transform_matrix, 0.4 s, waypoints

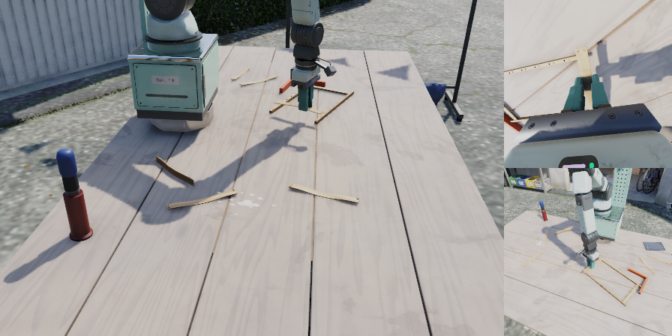R 381 34 53, 2 5 -100, -44 -89 -5, 18. Camera 402 -1425 634, -11 87 -48, 99 13 0
matrix: 0.896 -0.444 0.025 0.381 -0.445 -0.894 0.048 0.034 0.001 -0.054 -0.999 0.053; gripper: 0.018

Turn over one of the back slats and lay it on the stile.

matrix: 0.910 -0.415 -0.001 0.371 -0.415 -0.910 0.001 0.045 -0.001 0.000 -1.000 0.035; gripper: 0.014
